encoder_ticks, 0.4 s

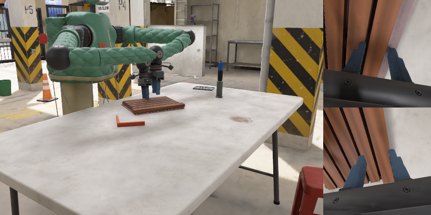R joints 77 59 -82 119 -98 90 9, 667 -273 113, 0 0 -100, 78 -63 0, 40. L joints 90 16 -108 122 70 -71 161, 531 -141 38, 13 -12 -98, -77 62 -18, 41. Torso joints 609. Base. Camera 1387 -1719 470, -41 87 -27, 90 43 0
2923,2714,1110,3402,932,3073,2152,40,3071,2228,816,3432,2842,1245,3885,41,609,0,0,2048

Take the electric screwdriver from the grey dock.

2926,2703,1113,3399,935,3078,2160,56,3077,2229,823,3435,2850,1240,3884,40,609,0,0,2048
